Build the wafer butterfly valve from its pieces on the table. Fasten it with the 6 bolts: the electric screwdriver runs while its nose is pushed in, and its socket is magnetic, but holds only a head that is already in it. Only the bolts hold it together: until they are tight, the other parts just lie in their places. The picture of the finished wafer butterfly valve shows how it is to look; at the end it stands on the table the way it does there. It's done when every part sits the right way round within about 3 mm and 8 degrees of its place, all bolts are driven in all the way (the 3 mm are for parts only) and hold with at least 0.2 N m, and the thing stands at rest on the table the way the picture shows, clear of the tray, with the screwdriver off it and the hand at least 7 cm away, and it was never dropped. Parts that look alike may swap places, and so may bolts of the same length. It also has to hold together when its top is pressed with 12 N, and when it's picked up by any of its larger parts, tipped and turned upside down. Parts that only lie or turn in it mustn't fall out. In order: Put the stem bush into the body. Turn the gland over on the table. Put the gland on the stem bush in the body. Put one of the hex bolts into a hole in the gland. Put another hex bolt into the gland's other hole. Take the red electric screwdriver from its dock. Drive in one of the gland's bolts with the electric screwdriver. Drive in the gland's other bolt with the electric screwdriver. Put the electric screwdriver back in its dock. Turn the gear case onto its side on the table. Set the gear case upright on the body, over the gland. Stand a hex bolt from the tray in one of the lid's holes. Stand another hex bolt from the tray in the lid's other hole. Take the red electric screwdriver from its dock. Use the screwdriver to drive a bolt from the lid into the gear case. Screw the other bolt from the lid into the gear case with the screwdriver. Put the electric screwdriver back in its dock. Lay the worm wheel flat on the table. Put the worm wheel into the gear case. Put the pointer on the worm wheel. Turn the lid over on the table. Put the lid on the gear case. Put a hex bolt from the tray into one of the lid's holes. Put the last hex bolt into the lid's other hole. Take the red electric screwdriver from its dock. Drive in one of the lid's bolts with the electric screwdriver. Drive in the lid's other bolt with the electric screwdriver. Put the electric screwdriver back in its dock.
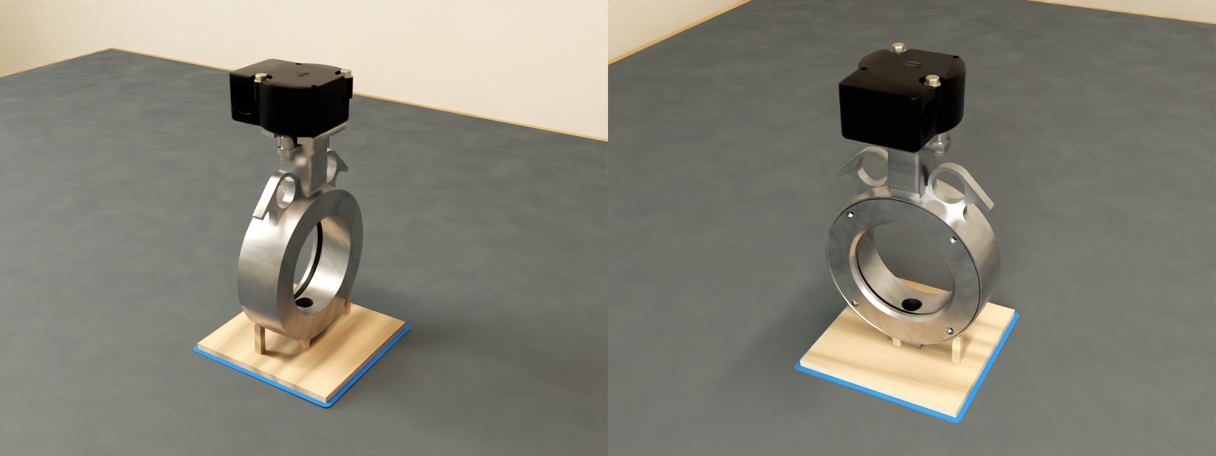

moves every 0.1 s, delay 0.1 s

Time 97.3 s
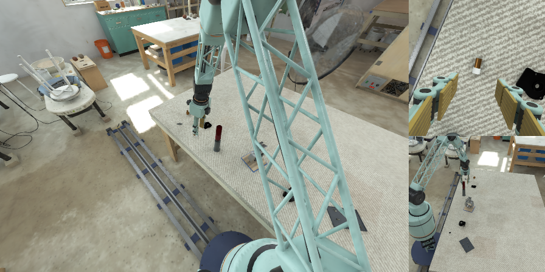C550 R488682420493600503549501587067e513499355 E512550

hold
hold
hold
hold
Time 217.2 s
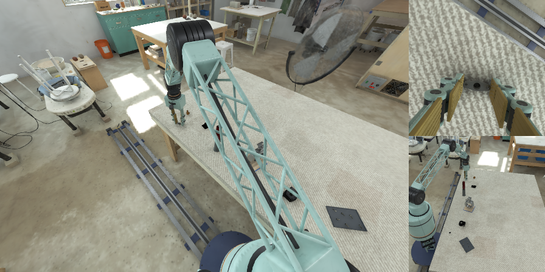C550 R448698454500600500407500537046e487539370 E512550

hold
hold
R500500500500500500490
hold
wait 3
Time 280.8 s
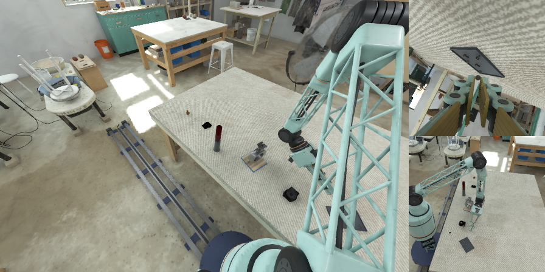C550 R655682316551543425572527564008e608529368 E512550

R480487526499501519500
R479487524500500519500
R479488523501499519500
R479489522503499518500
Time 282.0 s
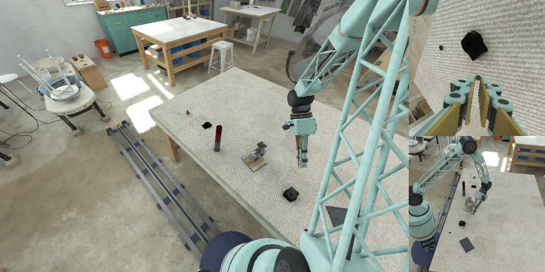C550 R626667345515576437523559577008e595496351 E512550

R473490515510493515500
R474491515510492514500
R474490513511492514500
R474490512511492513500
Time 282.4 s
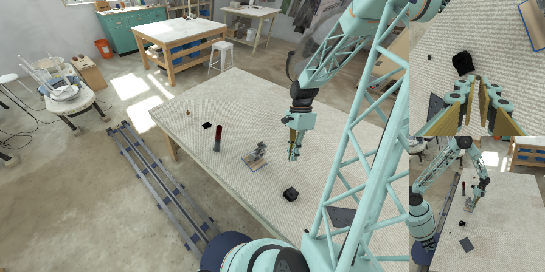C550 R613662353505587451498549587008e590486343 E512550

R474489511512491512500
R473489512512490511500
R474488511512490511500
R473488510513490510500
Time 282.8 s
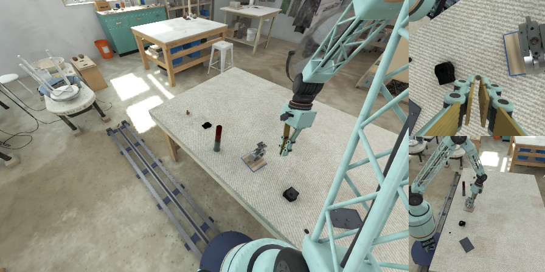C550 R602658357498593464480535592008e585476334 E512550

R473488509513490509500
R469487509513489508500
R465485510513489507500
R463484509512491506500
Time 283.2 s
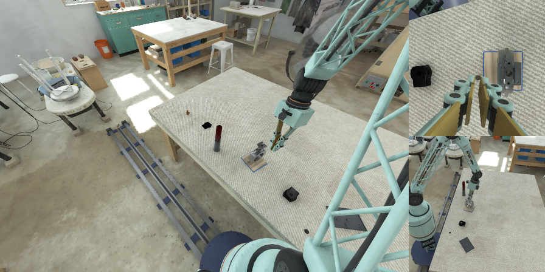C550 R588652362492598482459513590008e579467323 E512550

R466486509509494505500
R472489509505496503500
R480492508
R490496507
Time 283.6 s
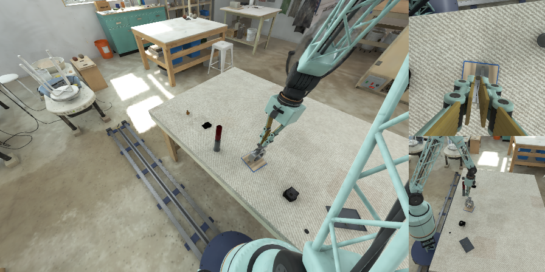C550 R574646366490599492451502587008e570460315 E512550

R500501506
R504503504
hold
R500500500501500501500
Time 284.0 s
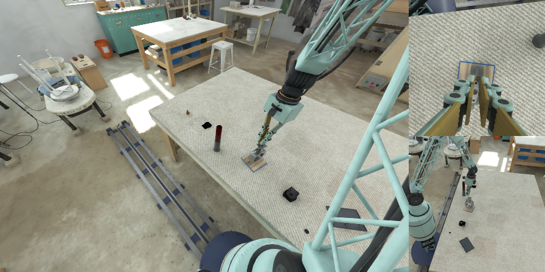C550 R574646368489599492451501587008e569460316 E512550

hold
hold
hold
hold
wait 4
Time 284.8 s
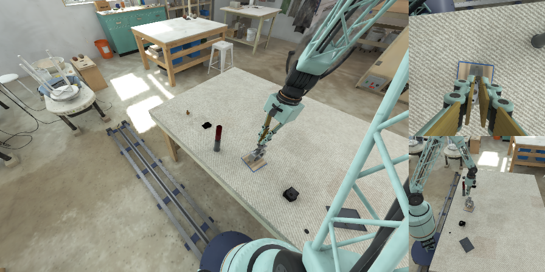C550 R574646368488599493451500587008e570460316 E512550

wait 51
R503501501
R509503505
R515505508
R519506510500501500500
R520506511500501500500
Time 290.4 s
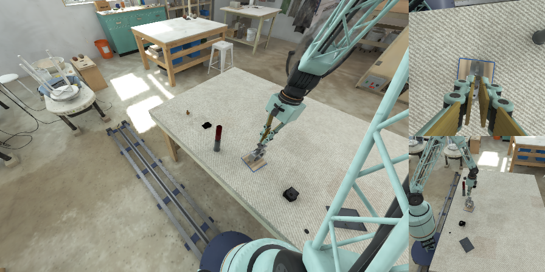C550 R577647370488599493451500587008e572462318 E512550

R517506509
R511507506
R506508503
R505507502
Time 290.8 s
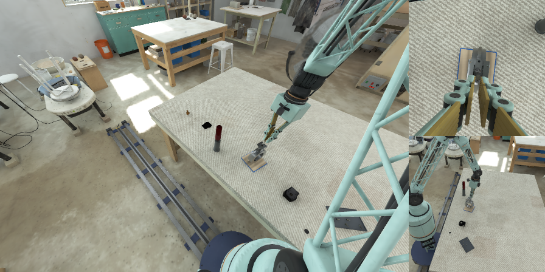C550 R584650373487599492452500588008e577465322 E512550

R503506502
R501505501
R500504501
R500502500
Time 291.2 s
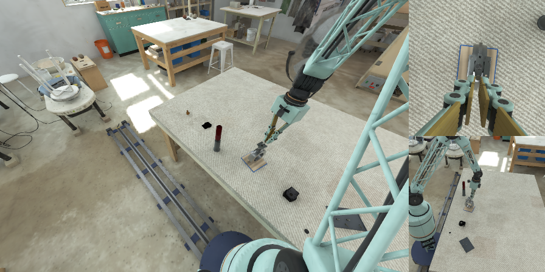C550 R586653374487599493452500588008e579467324 E512550

R500501500
R500502500
hold
R500501500
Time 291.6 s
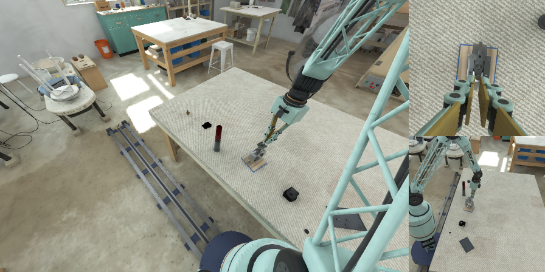C550 R586654374488599493452500588008e579467325 E512550

R500501500
R501501500
hold
R500500500
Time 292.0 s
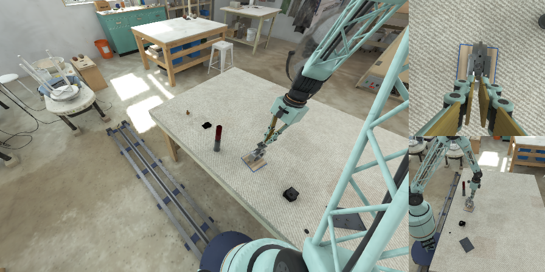C550 R586654374488599493452500588008e579468325 E512550

hold
hold
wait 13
R500501499
R500502499
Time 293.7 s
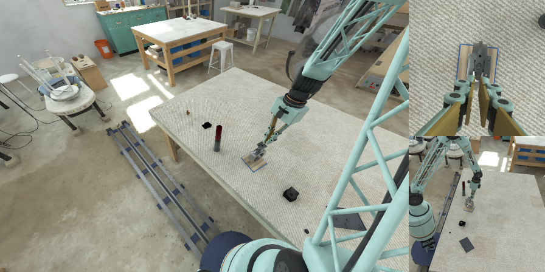C550 R586654374488599493452500588008e579468325 E512550

hold
R499501500
R499501500
R500502500
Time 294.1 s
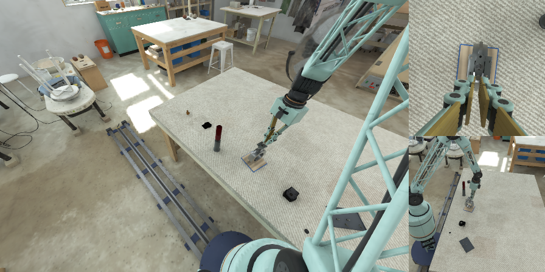C550 R586655374488599493452500588008e579468326 E512550

hold
R500502500
R500502499
R500502499
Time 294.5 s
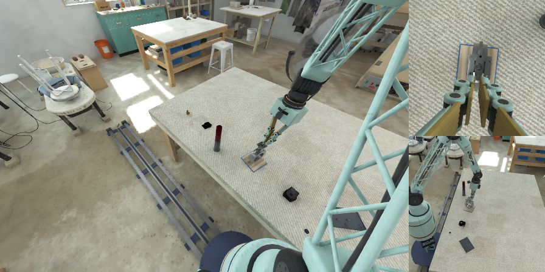C550 R586656374488599493452500588008e579469326 E512550

hold
hold
hold
hold
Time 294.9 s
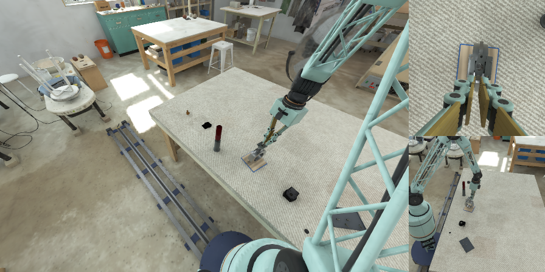C550 R586656374488599493452500588008e579469326 E512550

hold
hold
R500500500500500500509
hold
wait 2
